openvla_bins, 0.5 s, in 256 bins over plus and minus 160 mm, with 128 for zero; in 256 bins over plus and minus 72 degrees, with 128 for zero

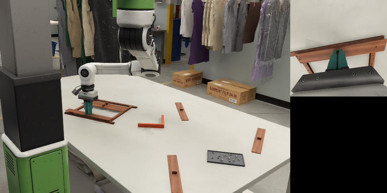R -304 82 1671, -3 95 32, -91 -16 39, 7. Base. Camera 644, 3 -95 -32

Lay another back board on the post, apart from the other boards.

128 132 129 128 128 128 12 128 128 128
